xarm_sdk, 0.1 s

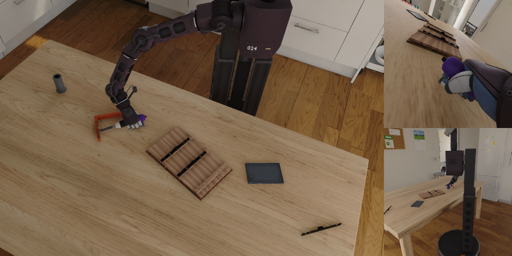R 226 -478 -1, 3 31 -95, 89 42 17, 0, tips 30 51 88, 17 30 65, 5 28 63, -7 23 59, -18 24 56. Base. Camera 1171 -318 1208, -62 5 -79, 1 100 6
arm.set_servo_cartesian([225.7, -477.9, -1.2, 170.0, -15.3, 118.1])
arm.set_gripper_position(0)
arm.move_thumb(29.7, 50.8, 87.8)
arm.move_index(16.6, 30.1, 64.9)
arm.move_middle(4.5, 28.3, 63.4)
arm.move_ring(-7.3, 23.4, 59.3)
arm.move_little(-17.7, 23.6, 56.1)
base.move(0.0, 0.0, 0.0)

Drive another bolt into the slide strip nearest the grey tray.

arm.set_servo_cartesian([226.0, -479.0, -0.1, 170.0, -15.4, 118.1])
arm.move_thumb(28.5, 61.1, 82.3)
arm.move_index(17.2, 38.2, 42.9)
arm.move_middle(4.9, 37.3, 40.4)
arm.move_ring(-8.6, 34.4, 39.4)
arm.move_little(-17.0, 33.6, 39.2)
base.move(0.0, 0.1, 0.0)
